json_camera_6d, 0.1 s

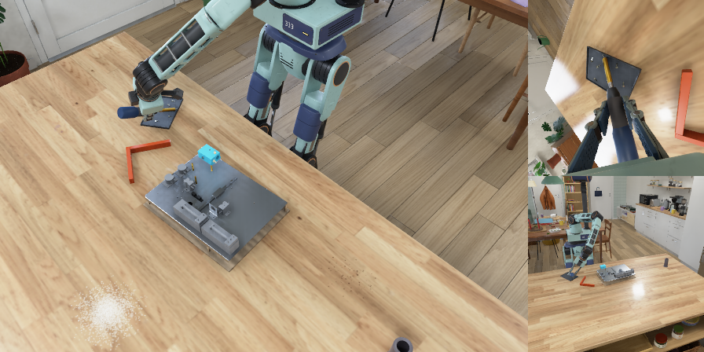R -364 -201 1423, -28 17 95, 31 95 -7, 29. Base. Camera 1765, 0 -66 -75
{"arm": {"position": [-0.364, -0.201, 1.423], "rotation": [0.907, -0.275, 0.319, 0.312, 0.947, -0.073], "gripper": 0.029}, "base": [0.000, 0.000, 0.000]}

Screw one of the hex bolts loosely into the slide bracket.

{"arm": {"position": [-0.354, -0.198, 1.419], "rotation": [0.855, -0.350, 0.384, 0.397, 0.917, -0.048], "gripper": 0.001}, "base": [0.000, 0.000, 0.000]}
